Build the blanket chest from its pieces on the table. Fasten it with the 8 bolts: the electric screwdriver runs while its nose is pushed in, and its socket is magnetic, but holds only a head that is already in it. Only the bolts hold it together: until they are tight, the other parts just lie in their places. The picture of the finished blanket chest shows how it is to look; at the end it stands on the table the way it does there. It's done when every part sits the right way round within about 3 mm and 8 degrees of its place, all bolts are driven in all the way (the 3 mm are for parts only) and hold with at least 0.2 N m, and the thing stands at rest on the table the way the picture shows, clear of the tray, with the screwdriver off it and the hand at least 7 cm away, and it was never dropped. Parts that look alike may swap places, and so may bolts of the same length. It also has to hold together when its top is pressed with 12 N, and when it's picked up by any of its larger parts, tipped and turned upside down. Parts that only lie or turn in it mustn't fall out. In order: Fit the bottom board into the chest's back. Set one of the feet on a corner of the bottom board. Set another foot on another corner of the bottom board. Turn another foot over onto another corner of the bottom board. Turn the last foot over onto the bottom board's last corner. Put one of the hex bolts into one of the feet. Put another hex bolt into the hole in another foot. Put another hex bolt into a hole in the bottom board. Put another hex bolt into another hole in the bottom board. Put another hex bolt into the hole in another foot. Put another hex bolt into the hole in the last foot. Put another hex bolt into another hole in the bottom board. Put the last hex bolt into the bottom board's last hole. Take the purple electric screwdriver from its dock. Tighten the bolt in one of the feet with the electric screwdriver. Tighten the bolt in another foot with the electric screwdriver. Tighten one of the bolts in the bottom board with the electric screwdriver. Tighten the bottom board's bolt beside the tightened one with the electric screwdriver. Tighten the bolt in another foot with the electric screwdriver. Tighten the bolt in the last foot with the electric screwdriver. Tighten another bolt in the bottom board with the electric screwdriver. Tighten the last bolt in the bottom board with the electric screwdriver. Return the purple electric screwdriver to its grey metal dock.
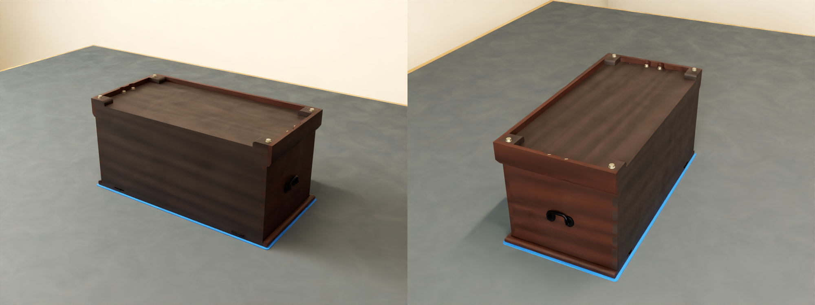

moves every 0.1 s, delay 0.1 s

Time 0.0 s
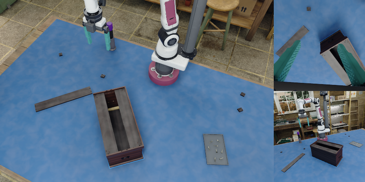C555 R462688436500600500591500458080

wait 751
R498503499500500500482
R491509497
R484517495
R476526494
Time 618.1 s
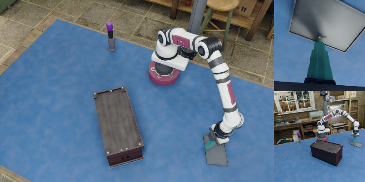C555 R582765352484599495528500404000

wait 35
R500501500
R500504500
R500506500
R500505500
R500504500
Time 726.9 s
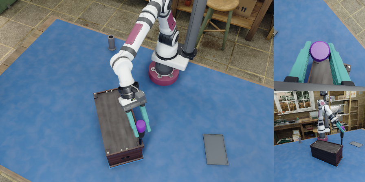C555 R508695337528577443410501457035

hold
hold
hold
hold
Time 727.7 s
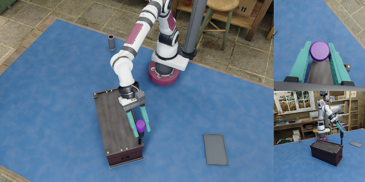C555 R508695338527578444410501457035

hold
hold
hold
hold
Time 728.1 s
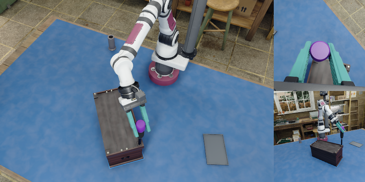C555 R508695338527578443410500457035

hold
hold
hold
hold
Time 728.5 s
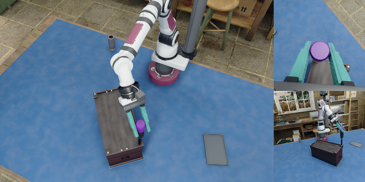C555 R508695338527578443410500457035

hold
hold
hold
hold
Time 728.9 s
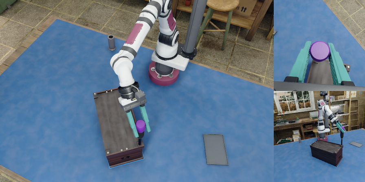C555 R508695338527578443410500457035

hold
hold
hold
hold
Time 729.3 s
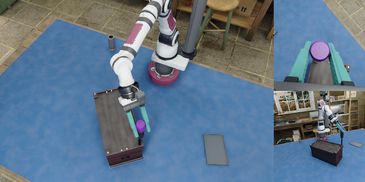C555 R508695338527578443410500457035

hold
hold
hold
hold
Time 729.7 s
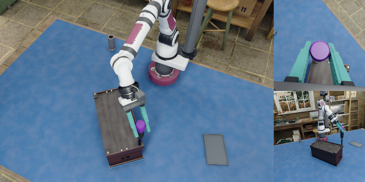C555 R508695338527578443410500457035

hold
hold
hold
hold
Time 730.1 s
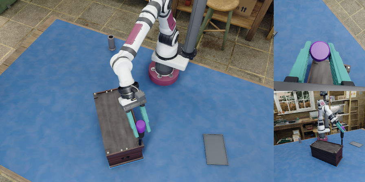C555 R508695337527577443410500457035

hold
hold
hold
hold
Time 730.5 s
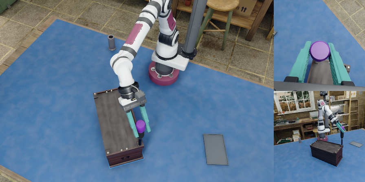C555 R508695338527577443410500457035

hold
hold
hold
hold
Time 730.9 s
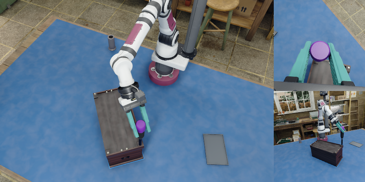C555 R508695337527577442410500457035

hold
hold
hold
hold
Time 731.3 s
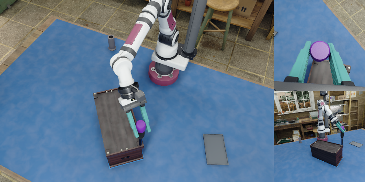C555 R508695337527577442410500457035

hold
R500501500
R499497499
R499496500
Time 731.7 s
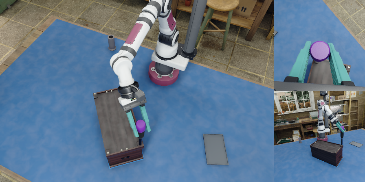C555 R508694338527577443410500457035

R498498499
R498499500
R499501500
R500501500
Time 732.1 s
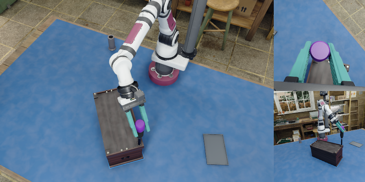C555 R507694337527577443410500457035

R500502500
hold
hold
hold
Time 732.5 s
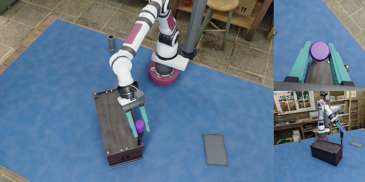C555 R507694337527577443410500457035

hold
hold
hold
hold
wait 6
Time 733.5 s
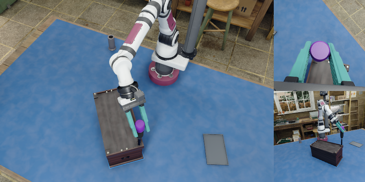C555 R507694337527577443410500457035

hold
hold
hold
hold
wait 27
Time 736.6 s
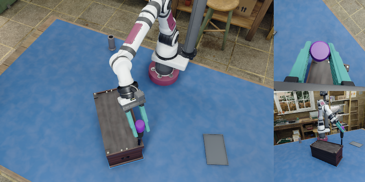C555 R507694337527577443410500457035

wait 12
R500500500
R500498500
R500498501
R501499502
hold
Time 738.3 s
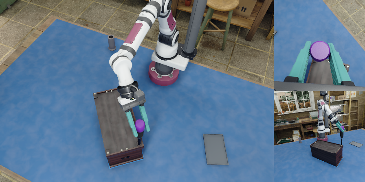C555 R508694338527577443410500457035

R501501501
R501502500
hold
hold
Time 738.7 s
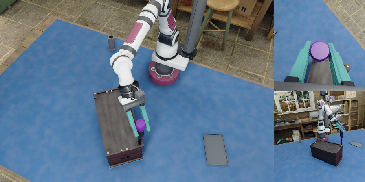C555 R508694338527577443410500457035

hold
hold
hold
hold
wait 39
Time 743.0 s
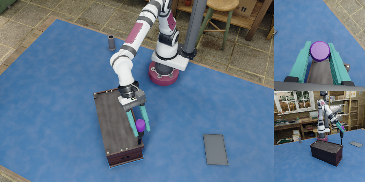C555 R508694338527577443410500457035

hold
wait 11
R501502499
R501503499
R501504499
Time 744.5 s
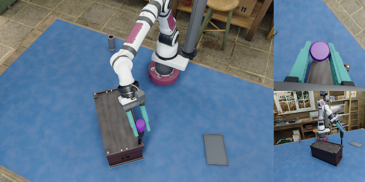C555 R508694338527578443410500457035

R501504500
R501504500
hold
hold
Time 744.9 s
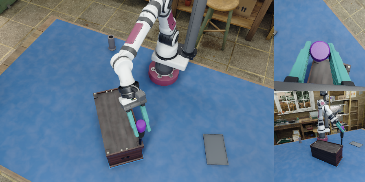C555 R508695338528577443410500457035

R500504500
hold
hold
hold
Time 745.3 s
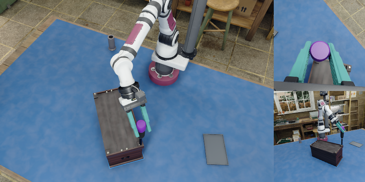C555 R508695337528576442410500457035

hold
hold
hold
hold
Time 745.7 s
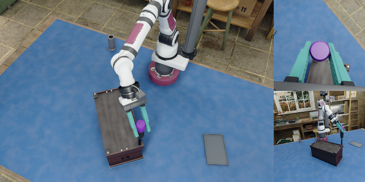C555 R508695338527578443410500457035

hold
hold
hold
hold
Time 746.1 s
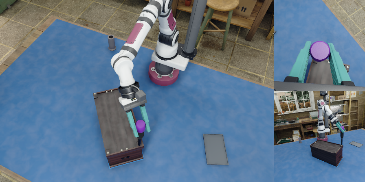C555 R508695338527578443410499457035

hold
hold
hold
hold
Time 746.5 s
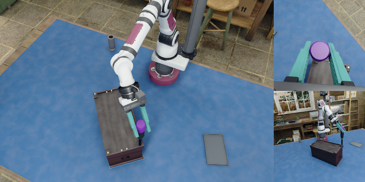C555 R508695337527577443410499457035

hold
hold
hold
hold
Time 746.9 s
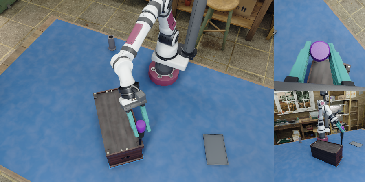C555 R508695338527578443410500457035

hold
hold
hold
hold
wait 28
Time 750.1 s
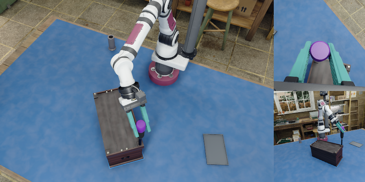C555 R508695338527578443410500457035

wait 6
R500499499
R499495499
R498495500
R498495502
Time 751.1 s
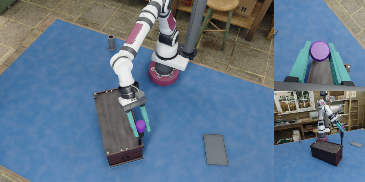C555 R508694338527578443410500457035

R498499502
R498502501
R500502500
R501502500
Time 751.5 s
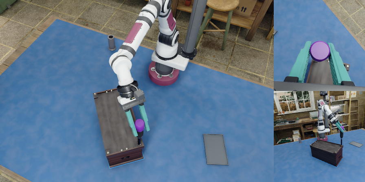C555 R507694338527577443410500457035

hold
hold
hold
hold
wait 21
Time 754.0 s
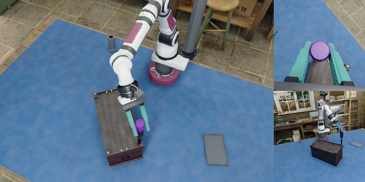C555 R507694338527577443410500457035

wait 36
R500501500
R500499500
R501498500
hold
R501499500
R500501500
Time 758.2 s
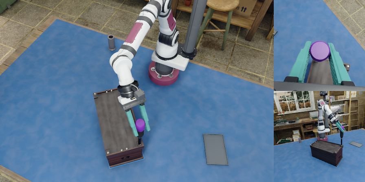C555 R508694338527577443410500457035

R500502500
R500502500
hold
hold
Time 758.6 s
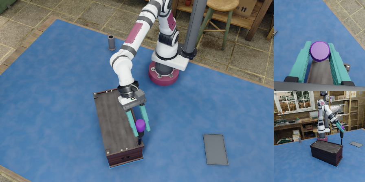C555 R508695338527577443410500457035

hold
hold
hold
hold
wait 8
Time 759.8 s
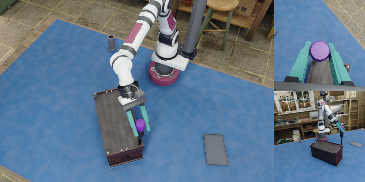C555 R508695338527577443410500457035

hold
hold
hold
hold
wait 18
